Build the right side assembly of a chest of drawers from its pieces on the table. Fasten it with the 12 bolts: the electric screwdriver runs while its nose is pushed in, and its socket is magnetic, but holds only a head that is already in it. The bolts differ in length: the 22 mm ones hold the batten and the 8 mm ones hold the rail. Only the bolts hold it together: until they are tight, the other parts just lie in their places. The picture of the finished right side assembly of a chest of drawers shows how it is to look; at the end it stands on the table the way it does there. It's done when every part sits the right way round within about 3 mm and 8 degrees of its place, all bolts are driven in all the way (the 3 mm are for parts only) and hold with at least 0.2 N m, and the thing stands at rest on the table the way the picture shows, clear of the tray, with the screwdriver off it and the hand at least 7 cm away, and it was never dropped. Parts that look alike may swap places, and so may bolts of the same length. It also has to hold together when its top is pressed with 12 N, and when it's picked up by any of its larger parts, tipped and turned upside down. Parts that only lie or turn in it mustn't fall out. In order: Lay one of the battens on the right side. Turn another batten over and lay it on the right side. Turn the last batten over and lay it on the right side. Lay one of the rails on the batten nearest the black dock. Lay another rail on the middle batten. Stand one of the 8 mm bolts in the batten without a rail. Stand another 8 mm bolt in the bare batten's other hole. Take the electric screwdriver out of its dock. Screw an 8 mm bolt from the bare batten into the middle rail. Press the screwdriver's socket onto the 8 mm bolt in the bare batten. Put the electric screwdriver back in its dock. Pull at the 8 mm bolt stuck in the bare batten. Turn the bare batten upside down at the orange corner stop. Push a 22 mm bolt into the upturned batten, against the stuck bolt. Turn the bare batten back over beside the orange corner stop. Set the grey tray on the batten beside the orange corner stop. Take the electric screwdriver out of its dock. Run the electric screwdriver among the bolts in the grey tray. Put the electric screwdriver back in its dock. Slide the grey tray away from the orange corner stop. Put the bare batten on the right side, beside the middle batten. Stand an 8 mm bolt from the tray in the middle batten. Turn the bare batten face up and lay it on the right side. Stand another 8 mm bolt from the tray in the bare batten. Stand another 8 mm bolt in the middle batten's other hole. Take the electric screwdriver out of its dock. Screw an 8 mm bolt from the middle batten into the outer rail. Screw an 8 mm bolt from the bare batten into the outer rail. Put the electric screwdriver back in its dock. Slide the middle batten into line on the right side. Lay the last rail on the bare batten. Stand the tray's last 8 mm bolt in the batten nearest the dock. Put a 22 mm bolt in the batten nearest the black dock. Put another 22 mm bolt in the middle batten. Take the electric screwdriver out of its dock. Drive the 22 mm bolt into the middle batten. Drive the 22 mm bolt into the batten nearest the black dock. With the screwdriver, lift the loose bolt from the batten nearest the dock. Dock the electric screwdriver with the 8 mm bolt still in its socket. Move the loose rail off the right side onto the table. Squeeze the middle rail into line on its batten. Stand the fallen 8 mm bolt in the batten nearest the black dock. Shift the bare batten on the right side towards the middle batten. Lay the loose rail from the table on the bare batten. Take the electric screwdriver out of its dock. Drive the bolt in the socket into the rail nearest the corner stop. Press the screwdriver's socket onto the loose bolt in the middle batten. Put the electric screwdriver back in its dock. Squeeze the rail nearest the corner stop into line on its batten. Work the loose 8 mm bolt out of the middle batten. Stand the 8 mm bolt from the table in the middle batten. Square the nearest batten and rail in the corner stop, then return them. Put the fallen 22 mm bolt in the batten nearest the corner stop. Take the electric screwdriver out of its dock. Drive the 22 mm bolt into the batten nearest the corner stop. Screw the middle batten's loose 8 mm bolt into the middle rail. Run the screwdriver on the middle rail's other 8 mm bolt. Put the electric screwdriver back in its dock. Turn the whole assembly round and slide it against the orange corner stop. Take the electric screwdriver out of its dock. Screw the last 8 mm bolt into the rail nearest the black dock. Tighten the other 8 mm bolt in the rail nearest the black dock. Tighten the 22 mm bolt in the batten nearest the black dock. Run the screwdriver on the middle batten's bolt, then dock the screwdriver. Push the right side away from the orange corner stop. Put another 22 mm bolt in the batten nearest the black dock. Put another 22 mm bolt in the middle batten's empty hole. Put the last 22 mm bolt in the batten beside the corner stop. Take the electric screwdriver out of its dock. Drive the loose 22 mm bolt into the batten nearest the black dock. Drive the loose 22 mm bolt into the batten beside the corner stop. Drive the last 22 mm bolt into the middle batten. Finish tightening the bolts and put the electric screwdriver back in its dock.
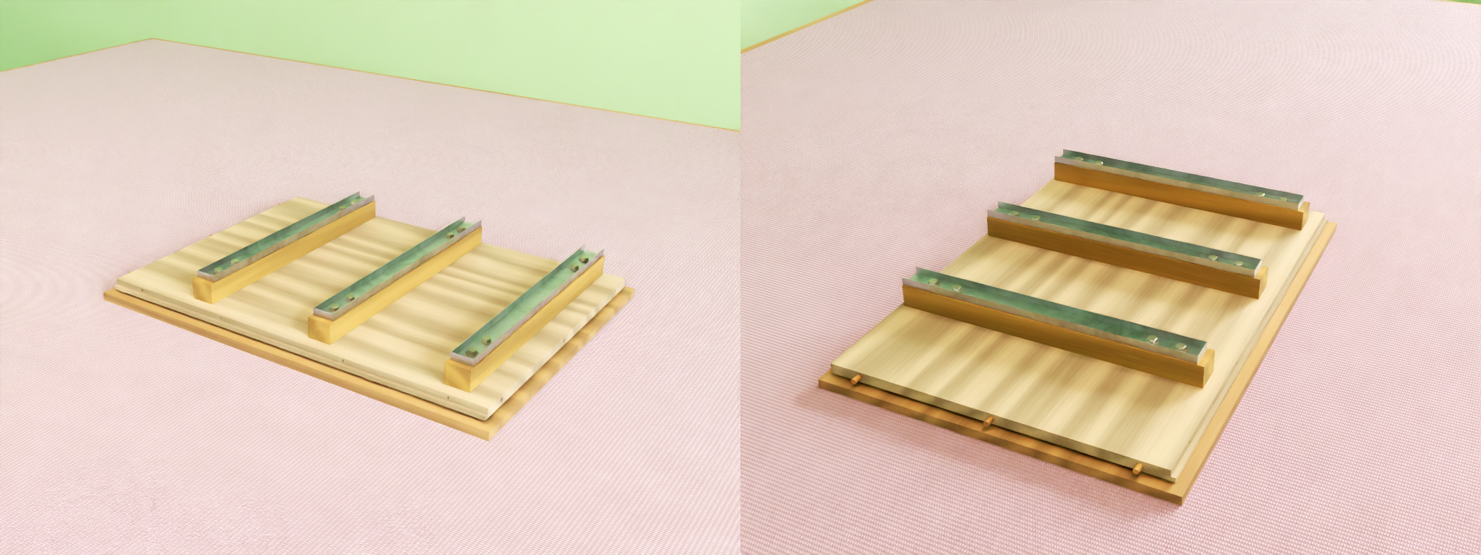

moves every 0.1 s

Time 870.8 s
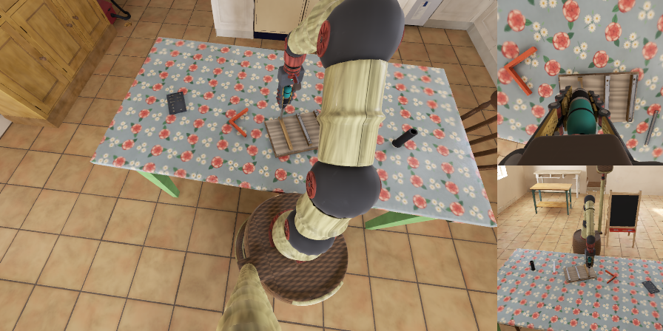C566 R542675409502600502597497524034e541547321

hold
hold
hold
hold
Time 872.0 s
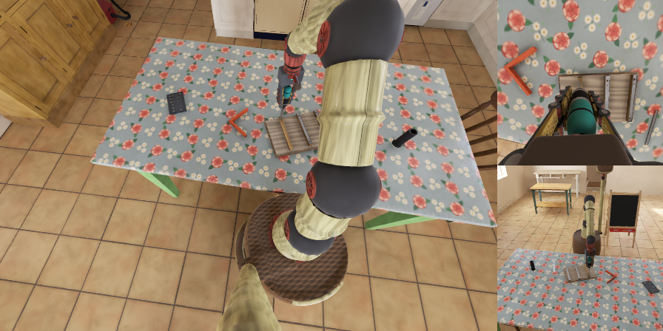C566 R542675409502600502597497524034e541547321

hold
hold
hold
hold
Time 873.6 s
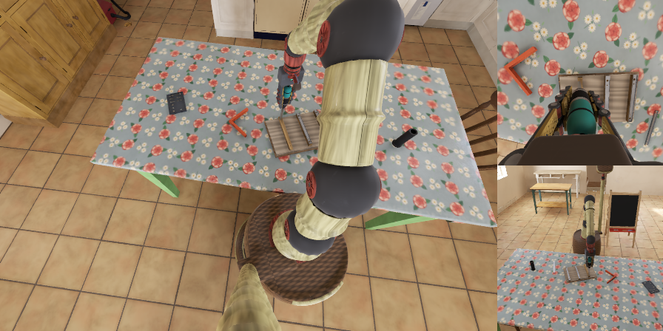C566 R542675409502600502597497524034e541547321

hold
hold
hold
hold
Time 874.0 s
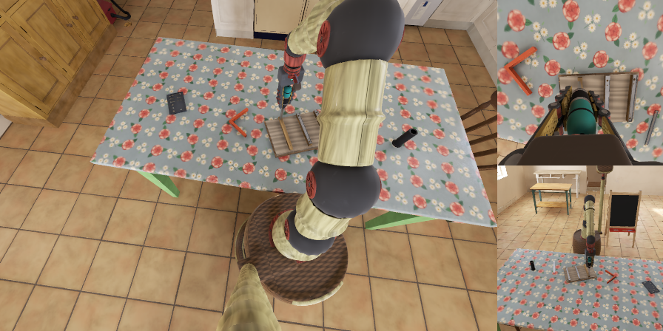C566 R542675409502600502597497524034e541547321

hold
hold
hold
hold
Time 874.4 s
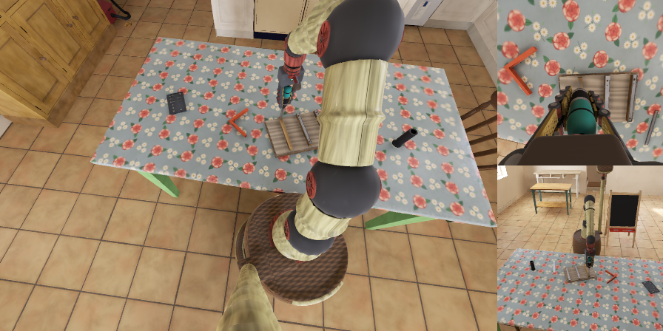C566 R542675409502600502597497524034e541547321

hold
hold
hold
hold
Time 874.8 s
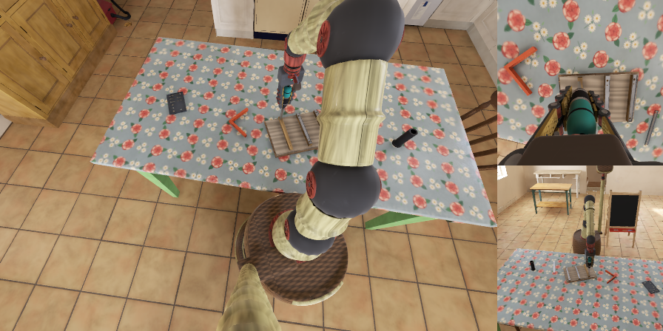C566 R542675409502600502597497524034e541547321

hold
hold
hold
hold
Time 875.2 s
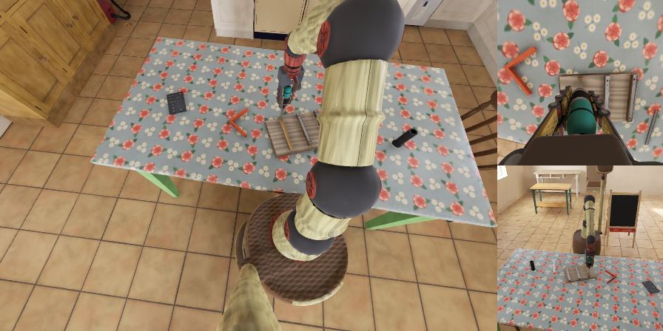C566 R542675409502600502597497524034e541547321

hold
hold
hold
hold
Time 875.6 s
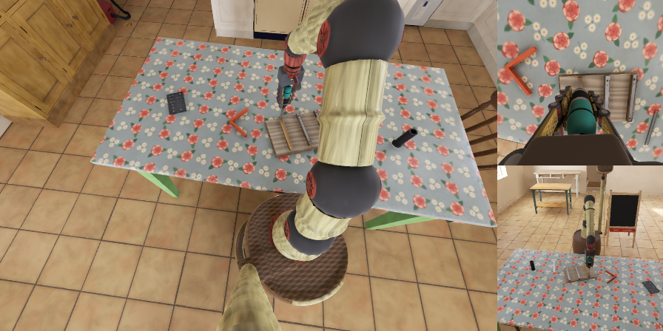C566 R542675409502600502597497524034e541547321

hold
hold
hold
hold
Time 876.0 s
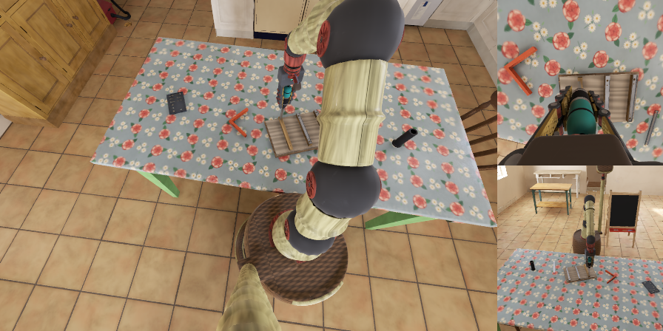C566 R542675409502600502597497524034e541547321

hold
hold
hold
hold
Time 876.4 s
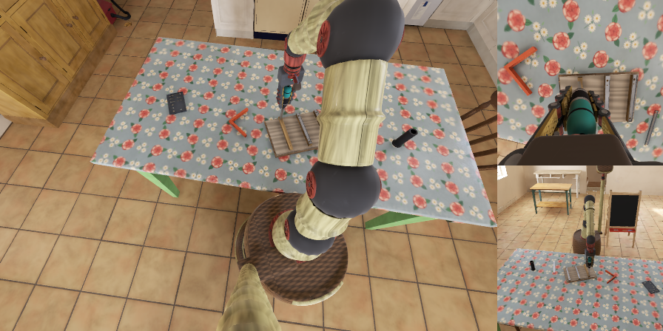C566 R542675409502600502597497524034e541547321

hold
hold
hold
hold
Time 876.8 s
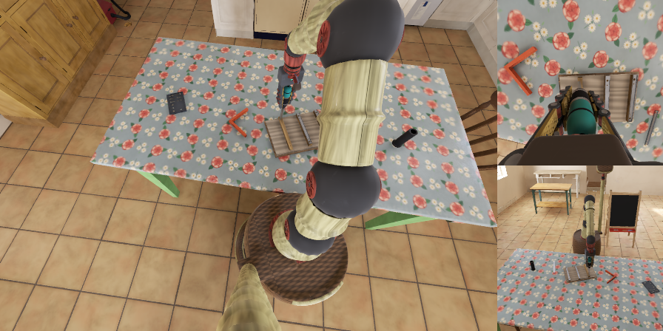C566 R542675409502600502597497524034e541547321

hold
hold
hold
hold
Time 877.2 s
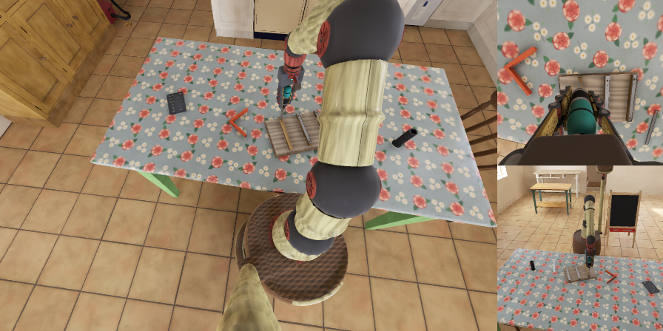C566 R542675409502600502597497524034e541547321

hold
hold
hold
hold
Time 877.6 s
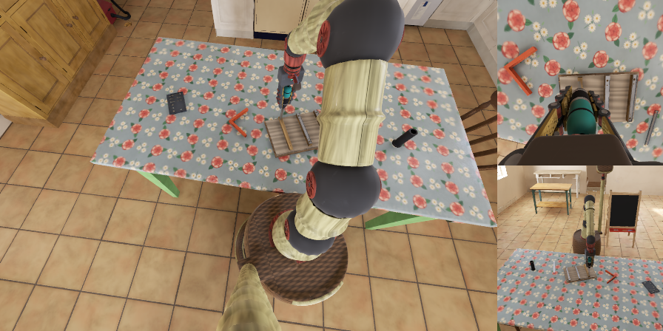C566 R542675409502600502597497524034e541547321

hold
hold
hold
hold
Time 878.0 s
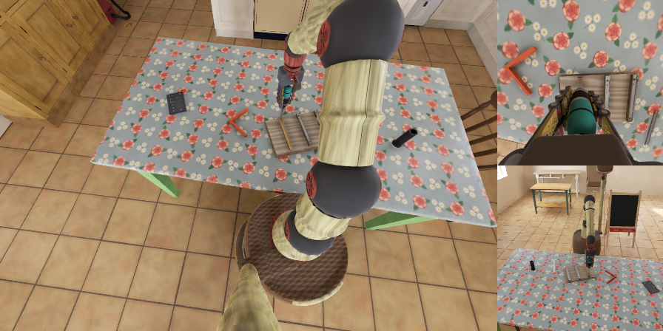C566 R542675409502600502597497524034e541547321

hold
hold
hold
hold
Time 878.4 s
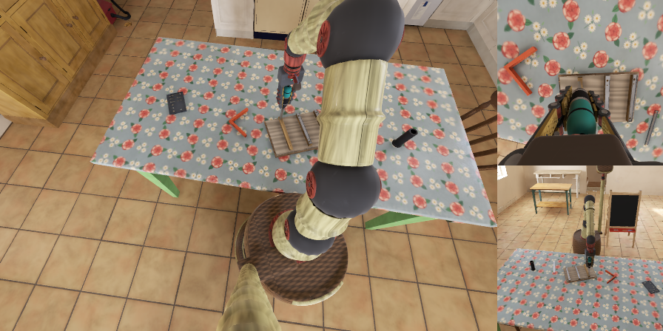C566 R542675409502600502597497524034e541547321

hold
hold
hold
hold
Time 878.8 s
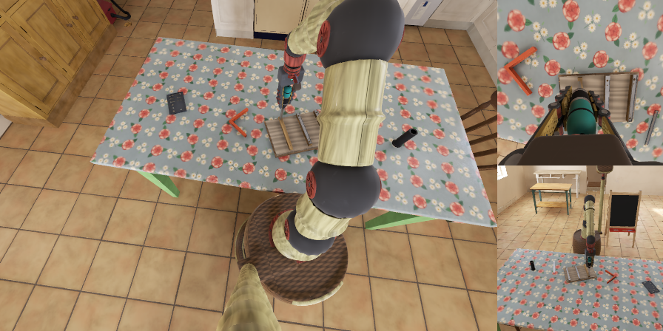C566 R542675409502600502597497524034e541547321

hold
hold
hold
hold
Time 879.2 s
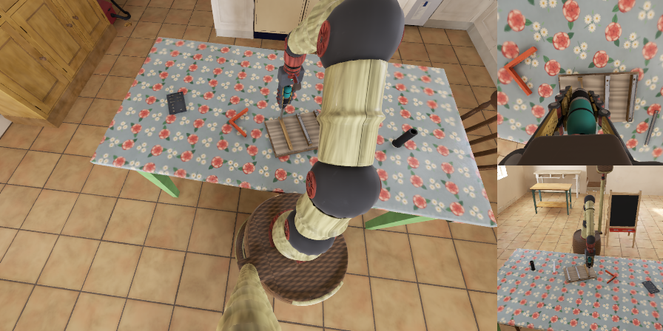C566 R542675409502600502597497524034e541547321

hold
hold
hold
hold
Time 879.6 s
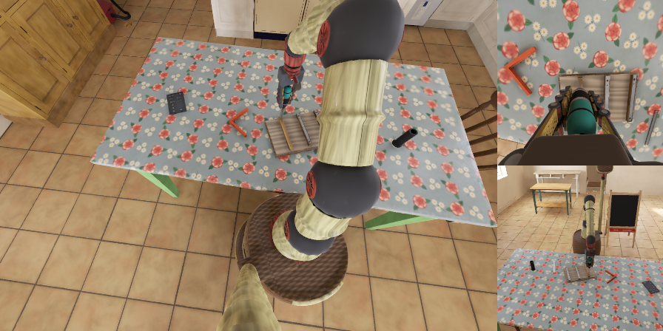C566 R542675409502600502597497524034e541547321

hold
hold
hold
hold
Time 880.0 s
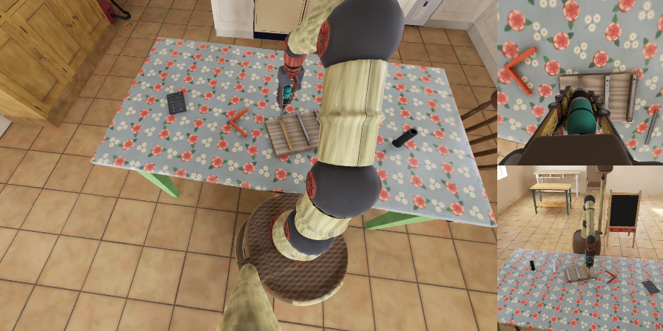C566 R542675409502600502597497524034e541547321

hold
hold
hold
hold
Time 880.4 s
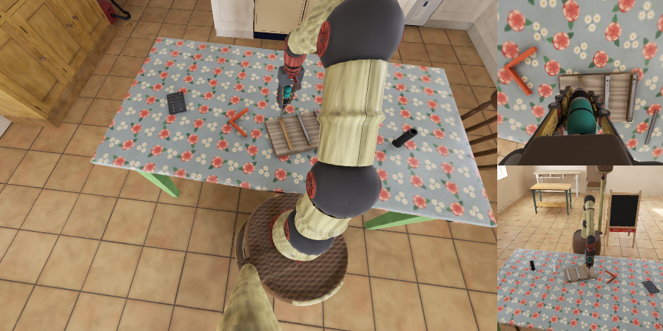C566 R542675409502600502597497524034e541547321

hold
hold
hold
R500498499
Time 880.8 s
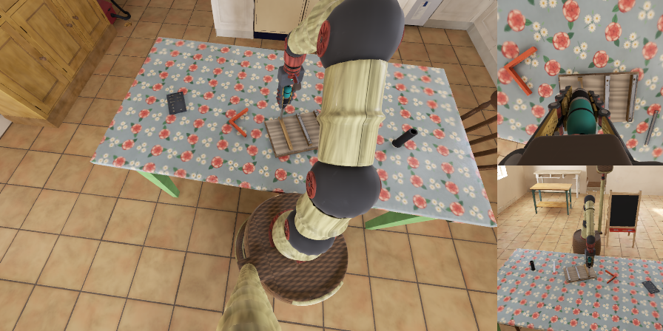C566 R542675409502600502597497524034e541547321

R499499499
hold
R500498499
R500499499
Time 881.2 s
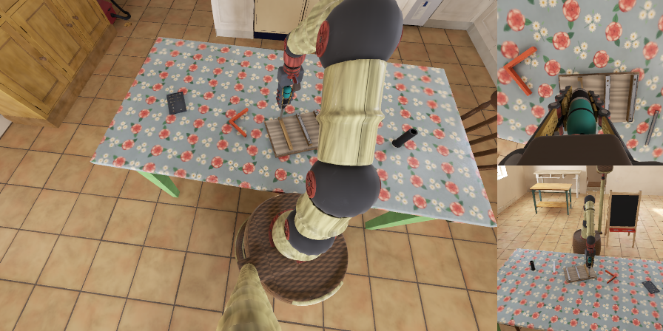C566 R542676409502600502597497524034e541547321

hold
R500499498
hold
R500499498
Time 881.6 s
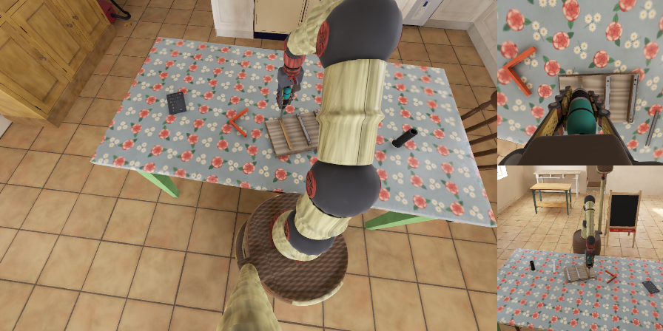C566 R542677409502600502597497524034e541547321

hold
R500499499
R500497499
hold
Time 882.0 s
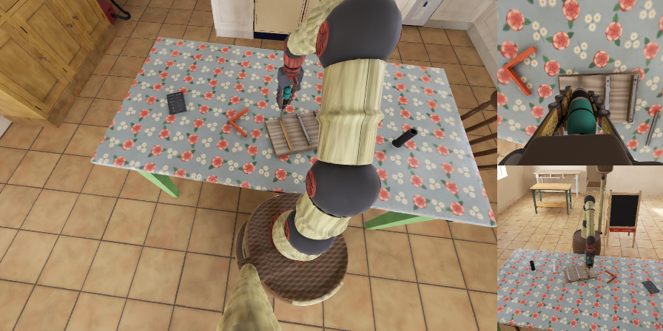C566 R542677409502600502597497524034e541547322

hold
hold
hold
hold
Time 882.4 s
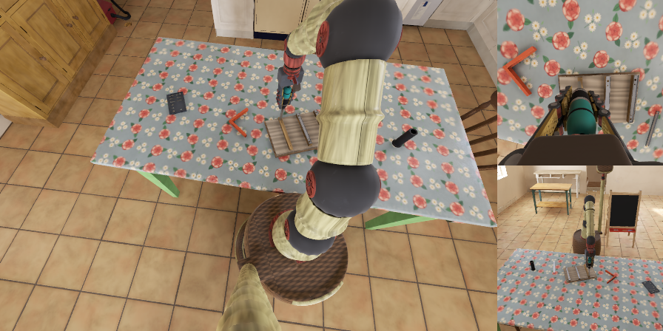C566 R542677409502600502597497524034e541547322

hold
hold
hold
hold
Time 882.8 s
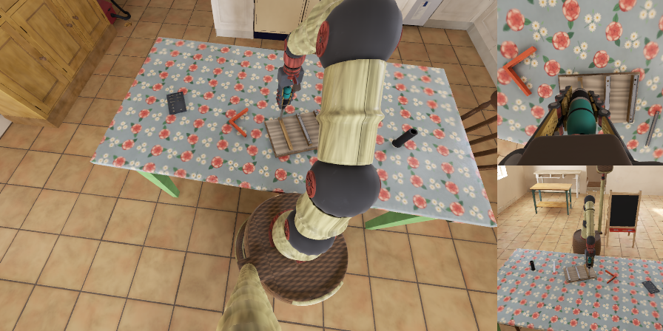C566 R542677409502600502597497524034e541547321

hold
hold
hold
hold
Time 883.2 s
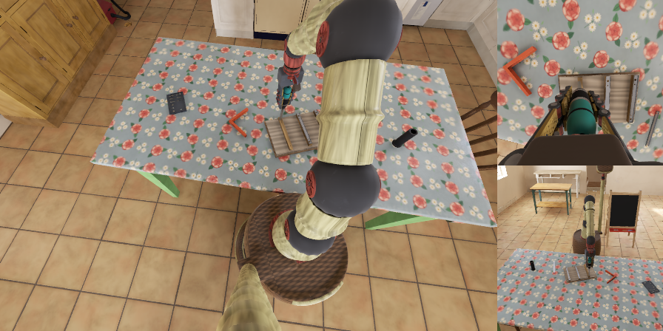C566 R542677409502600502597497524034e541547322

hold
hold
hold
hold
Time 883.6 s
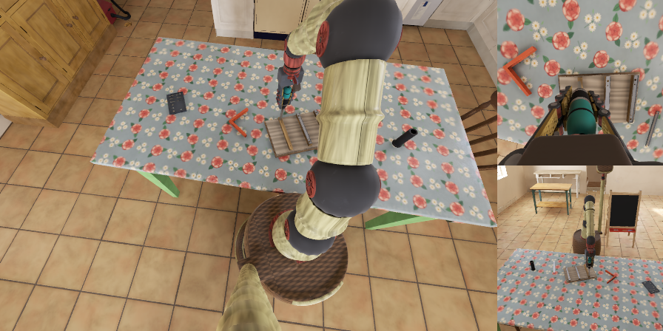C566 R542677409502600502597497524034e541547322

hold
hold
hold
hold
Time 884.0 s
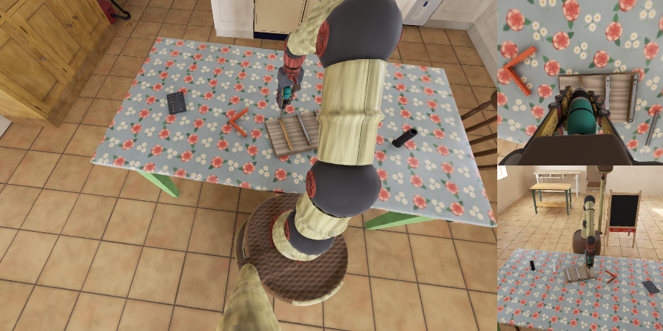C566 R542677409502600502597497524034e541547322

hold
hold
hold
hold
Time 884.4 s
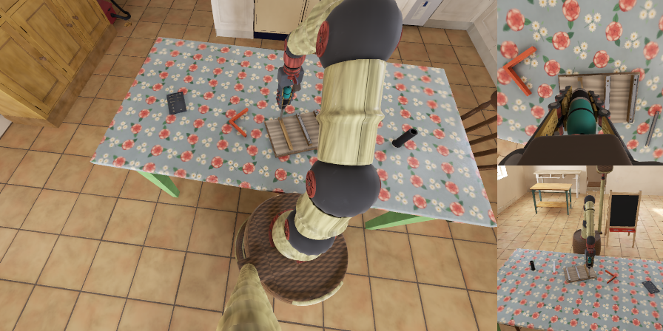C566 R542677409502600502597497524034e541547322

hold
hold
hold
hold
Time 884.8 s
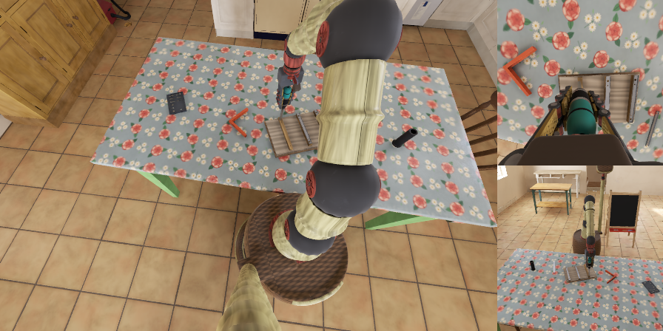C566 R542677409502600502597497524034e541547322

hold
hold
hold
hold
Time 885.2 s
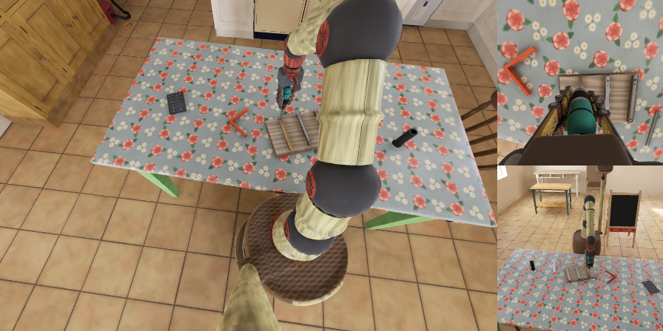C566 R542677409502600502597497524034e541547322

hold
hold
hold
hold
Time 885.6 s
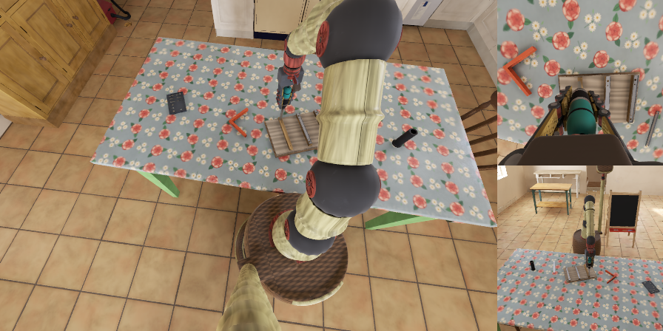C566 R542677409502600502597497524034e541547322

hold
hold
hold
hold
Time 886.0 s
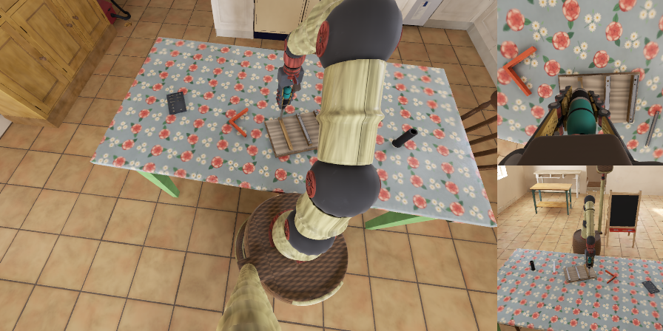C566 R542677409502600502597497524034e541547322

hold
hold
hold
hold
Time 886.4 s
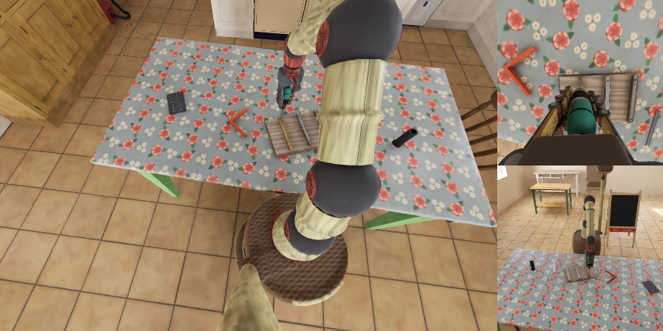C566 R542677409502600502597497524034e541547322

hold
hold
hold
hold
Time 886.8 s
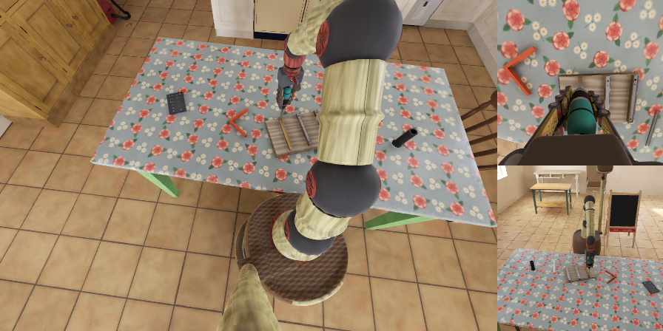C566 R542677409502600502597497524034e541547322

hold
hold
hold
hold
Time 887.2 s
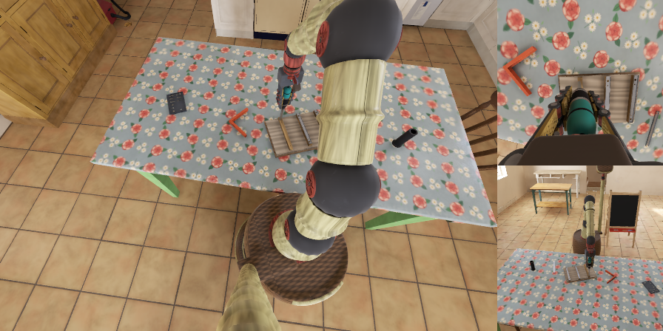C566 R542677409502600502597497524034e541547322

hold
hold
hold
hold
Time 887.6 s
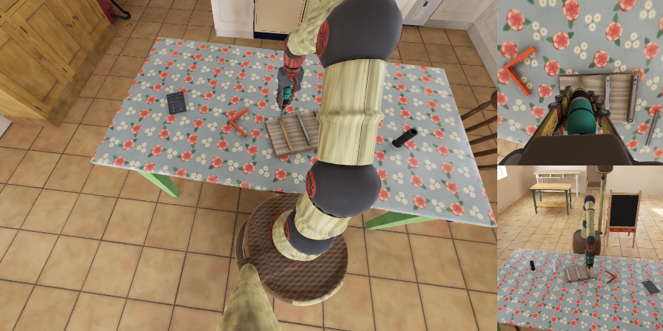C566 R542677409502600502597497524034e541547322

hold
hold
hold
hold
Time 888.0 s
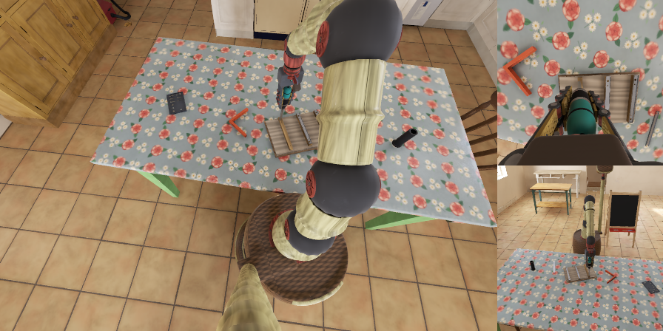C566 R542677409502600502597497524034e541547322

hold
hold
hold
hold
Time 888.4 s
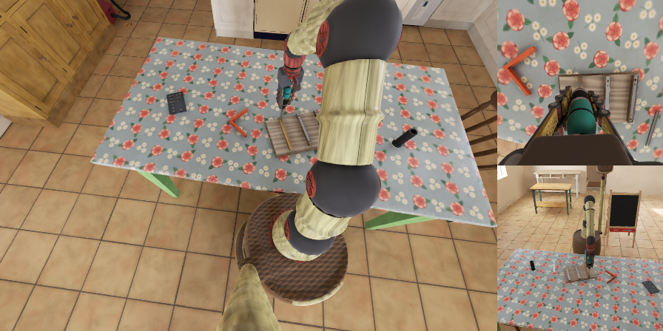C566 R542677409502600502597497524034e541547322

hold
hold
hold
hold
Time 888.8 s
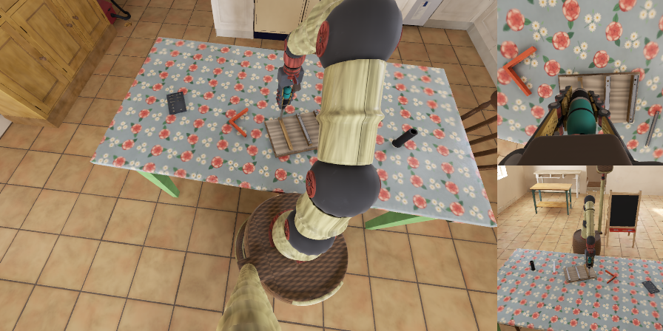C566 R542677409502600502597497524034e541547322

hold
hold
hold
hold
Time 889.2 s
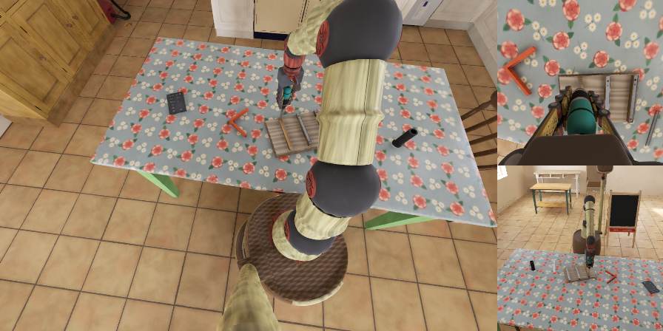C566 R542677409502600502597497524034e541547322

hold
hold
hold
hold
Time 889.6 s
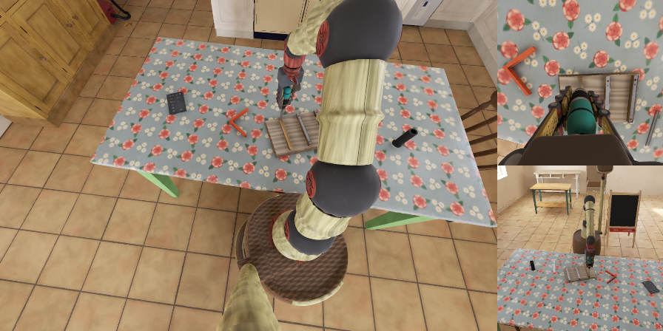C566 R542677409502600502597497524034e541547322

hold
hold
hold
hold
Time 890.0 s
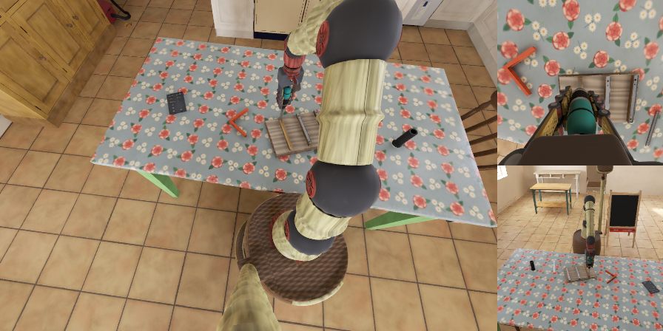C566 R542677409502600502597497524034e541547322

hold
hold
hold
hold
